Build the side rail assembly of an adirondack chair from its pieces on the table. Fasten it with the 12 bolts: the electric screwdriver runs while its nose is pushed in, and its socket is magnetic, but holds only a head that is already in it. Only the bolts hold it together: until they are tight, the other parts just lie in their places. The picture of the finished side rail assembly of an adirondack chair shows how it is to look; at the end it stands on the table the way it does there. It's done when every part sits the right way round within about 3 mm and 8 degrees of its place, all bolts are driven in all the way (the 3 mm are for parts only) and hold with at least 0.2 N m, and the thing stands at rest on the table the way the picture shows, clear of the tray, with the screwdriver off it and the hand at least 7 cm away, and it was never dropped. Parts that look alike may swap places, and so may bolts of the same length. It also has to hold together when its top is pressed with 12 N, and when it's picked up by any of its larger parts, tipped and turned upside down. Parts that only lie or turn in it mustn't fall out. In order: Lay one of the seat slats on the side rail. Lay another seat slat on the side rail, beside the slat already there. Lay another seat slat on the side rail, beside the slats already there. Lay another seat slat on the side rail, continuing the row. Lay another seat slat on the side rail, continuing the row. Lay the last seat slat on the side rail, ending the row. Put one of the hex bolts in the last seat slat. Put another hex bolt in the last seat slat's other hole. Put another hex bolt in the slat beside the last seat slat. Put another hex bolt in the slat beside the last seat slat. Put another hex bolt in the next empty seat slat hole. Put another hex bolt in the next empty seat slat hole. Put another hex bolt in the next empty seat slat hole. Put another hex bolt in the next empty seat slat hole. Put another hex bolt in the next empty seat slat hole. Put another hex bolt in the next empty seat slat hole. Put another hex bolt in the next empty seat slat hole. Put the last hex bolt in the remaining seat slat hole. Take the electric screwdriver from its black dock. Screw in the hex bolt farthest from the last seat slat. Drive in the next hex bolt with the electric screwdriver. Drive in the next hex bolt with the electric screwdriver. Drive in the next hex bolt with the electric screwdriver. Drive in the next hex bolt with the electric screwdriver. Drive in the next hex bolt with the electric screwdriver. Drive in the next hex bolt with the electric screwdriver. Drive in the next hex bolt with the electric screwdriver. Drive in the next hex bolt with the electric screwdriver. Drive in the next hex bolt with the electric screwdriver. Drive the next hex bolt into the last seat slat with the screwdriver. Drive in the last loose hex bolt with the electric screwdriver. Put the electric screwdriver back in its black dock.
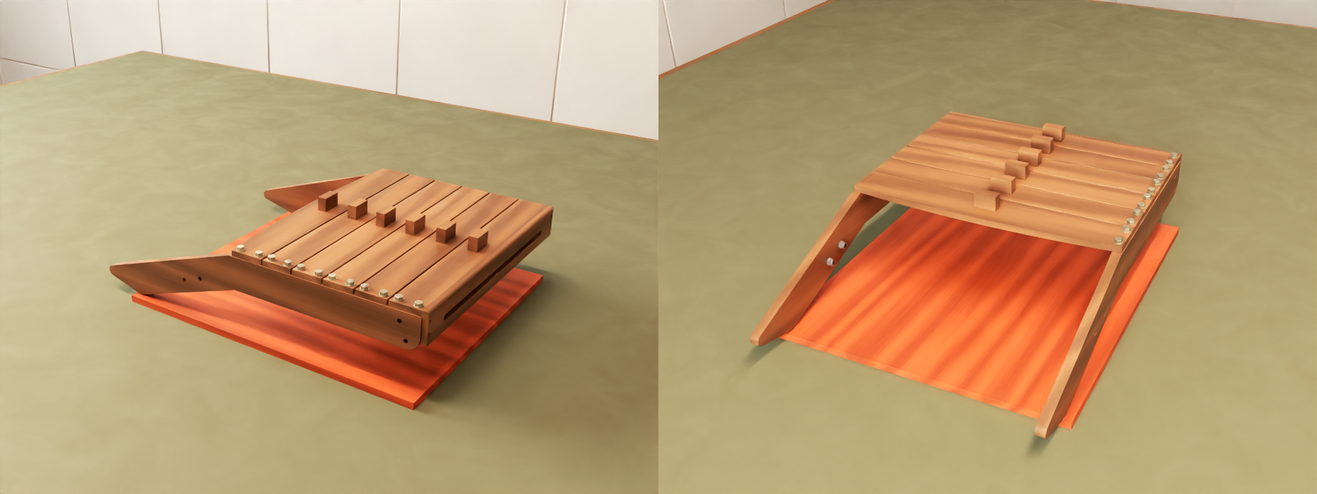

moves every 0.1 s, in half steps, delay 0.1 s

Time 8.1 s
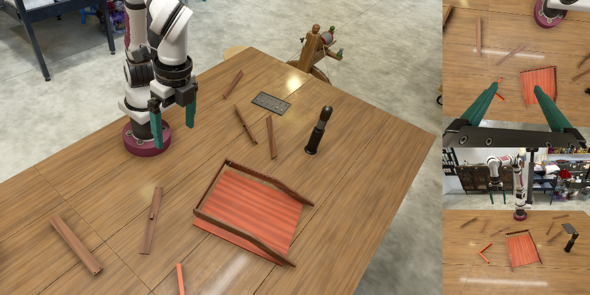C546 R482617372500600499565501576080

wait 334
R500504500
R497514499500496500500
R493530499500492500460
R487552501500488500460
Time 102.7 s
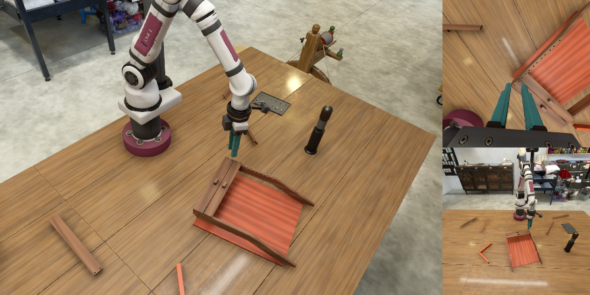C546 R521678420499600499524499403022

R522520600504430500500
R522522600504430500500
R520526601503430501500
R522526600502432499500
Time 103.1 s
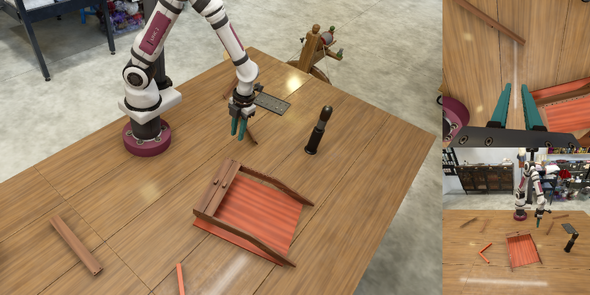C546 R526682444499600499574500433022

R523524602504432500500
R523524602504430500500
R522526600504430500500
R520528597504434500500
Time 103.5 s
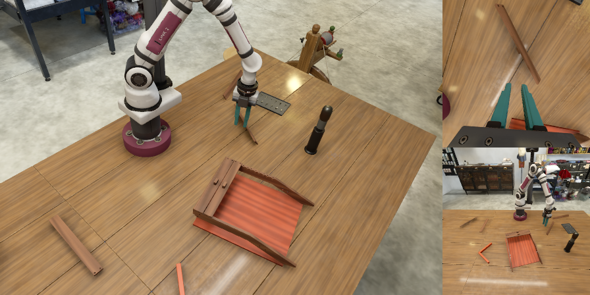C546 R531687465499600498598501478022

R518530589504440500500
R514528573503452498500
R511524551503466498500
R508518530504480500500
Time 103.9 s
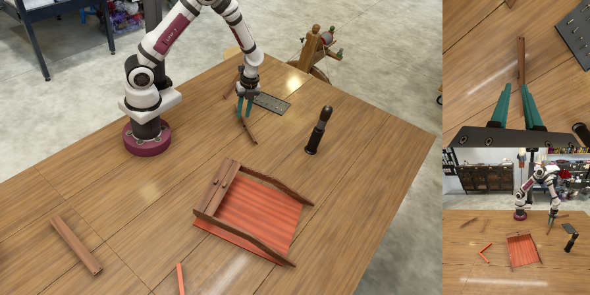C546 R534693482499600498598501518022

R503512514503490501500
R501506506
hold
hold
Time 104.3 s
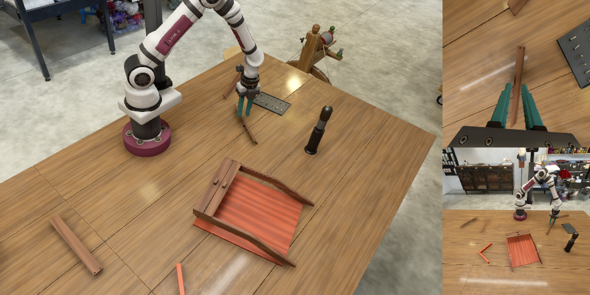C546 R536696487499600499595501531022

hold
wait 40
R500504500
R500508500
R498514501
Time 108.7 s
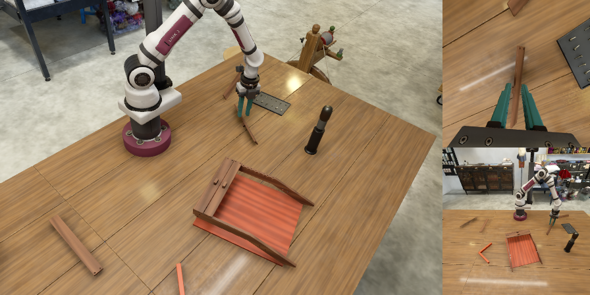C546 R536696487499600499595501531022

R499518503
R499520503
R500518500
R500512500
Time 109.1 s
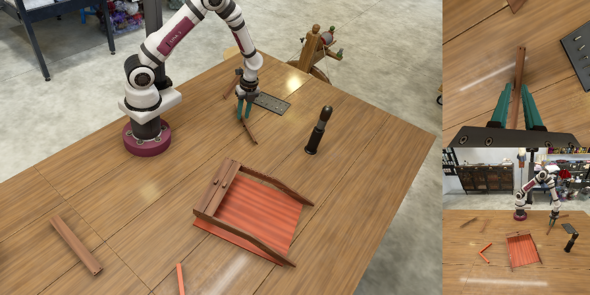C546 R535700488499600499595501531022

R500508500
R505500502
R511494503
R511492503
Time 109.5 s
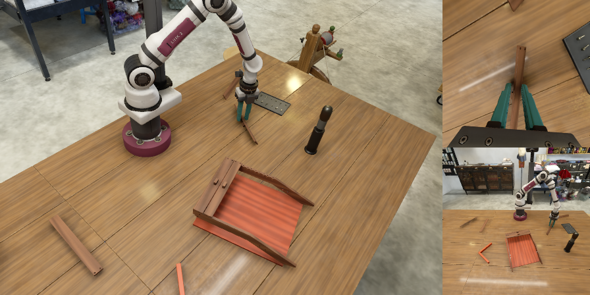C546 R536702488499600499595501531022

R511494503
R508496502
hold
hold
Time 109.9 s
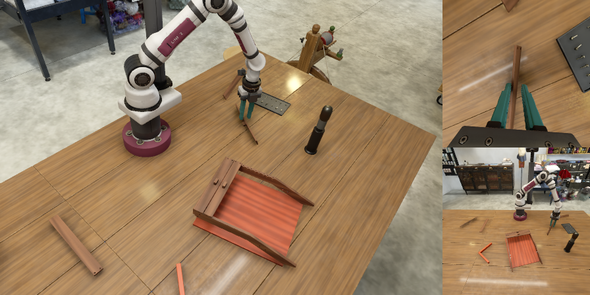C546 R538700488499600499595501531022

R500500500500500500478
hold
hold
hold
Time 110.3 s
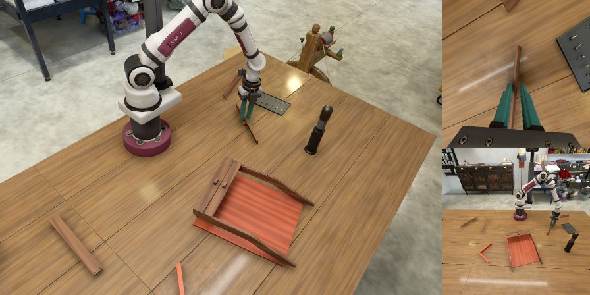C546 R538700488499600499595501531009

hold
hold
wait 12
R500496500
R500492500
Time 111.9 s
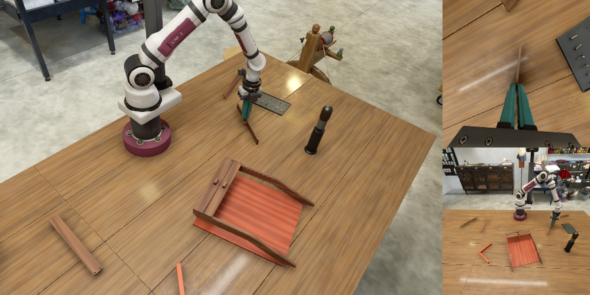C546 R538700488499600499595501531004

R499486494498498501500
R494478485495496507500
R487476468491492517500
R480480449485486529500
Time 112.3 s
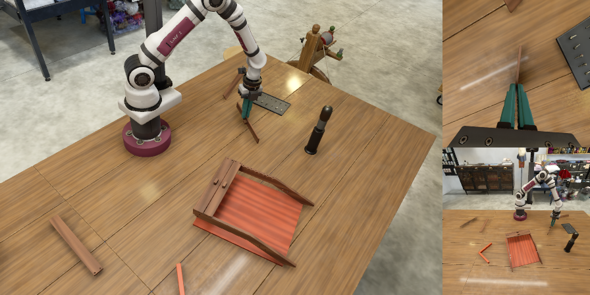C546 R537697487497600498595503532004

R471488429479482540500
R462494413472478548500
R459500404470474552500
R457502400469474554500
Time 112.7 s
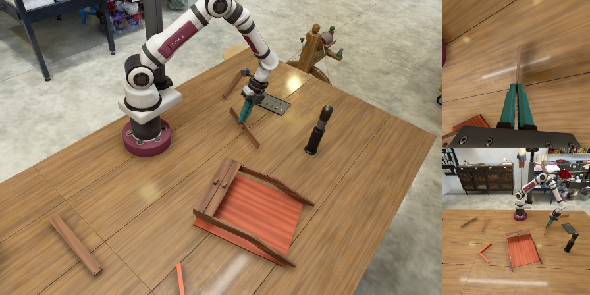C546 R532694472472594482585533541004

R461506407471476551500
R470514423475480542500
R477520444480486530500
R486524467488490519500
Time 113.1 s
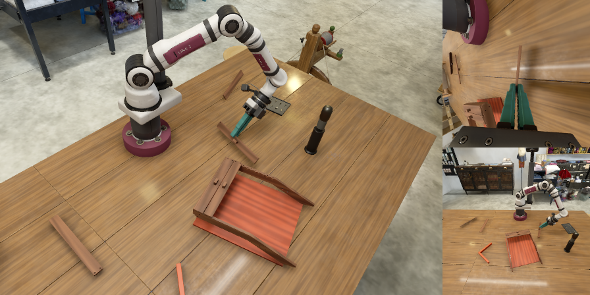C546 R525695453446574459559567544004

R493524483
R497520495
R499514498500498500500
R500508500
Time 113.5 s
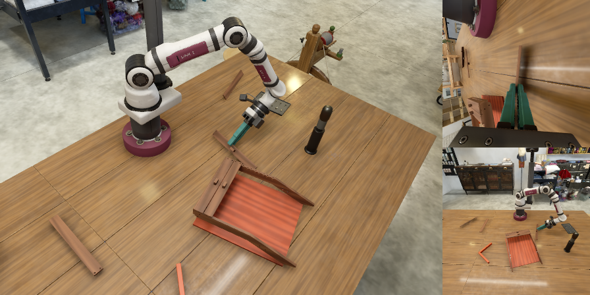C546 R523700449442567453552575542004

R500504500500500500500
hold
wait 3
R500500500500500500514
R500500500500500500506
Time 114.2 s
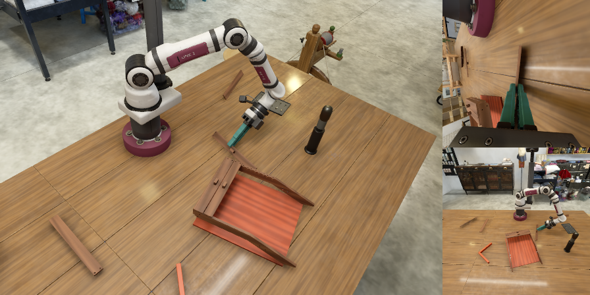C546 R523701449442567453551575543004

hold
hold
hold
hold
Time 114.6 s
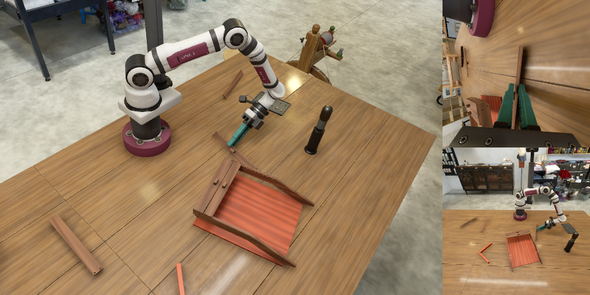C546 R523701449443567452551575543010

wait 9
R502500503
R505500504
R511498507
R516496512
R518490515500502500500
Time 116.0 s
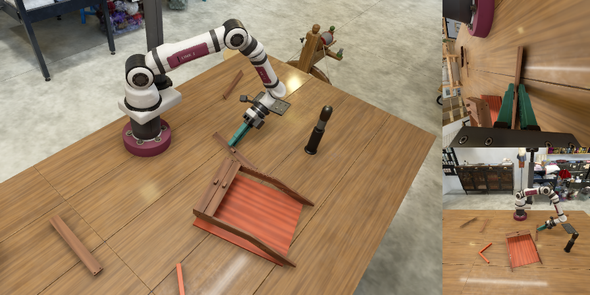C546 R524701450442567453551575543010

R520482514499504498500
R518478511500514491500
R512476505498526485524
R506482499498540476500
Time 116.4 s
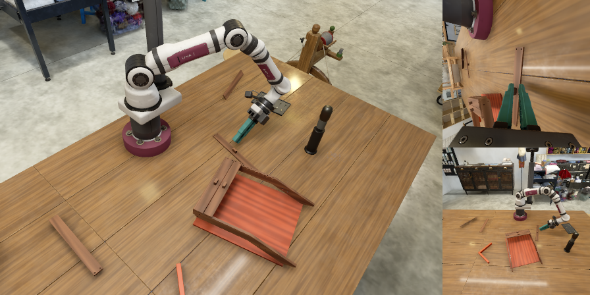C546 R528698453442568455555573540010

R501488493496552468500
R498492488495560464500
R498496485495564459500
R497498486495566459500
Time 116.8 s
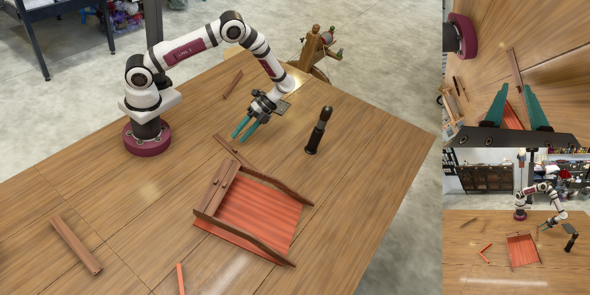C546 R528695451446580474580558513034

R497496486495566459500
R498496485495566459500
R498498485495564459500
R498500485496564461500
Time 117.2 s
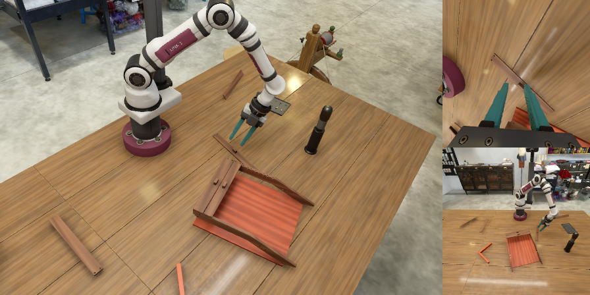C546 R527694448466594494589530467034

R499500487497560463500
R500504488496550468500
R500508491496538477500
R499510494498524485500
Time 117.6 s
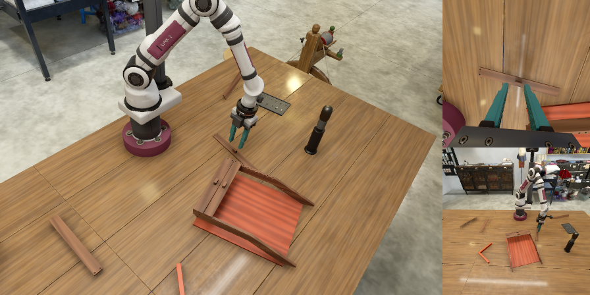C546 R526695446492600501572506430034

R500510496499510494500
R499506498499504498500
R500502500
hold
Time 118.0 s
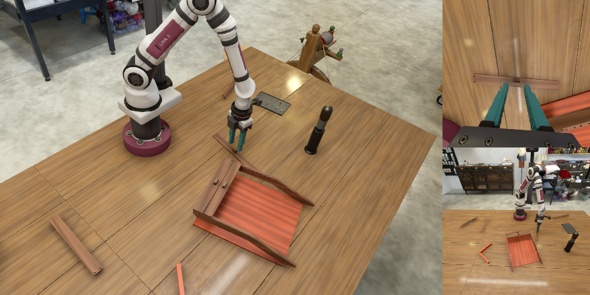C546 R526697445499600500563501422034

hold
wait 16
R500502500
R500506500
R500510500
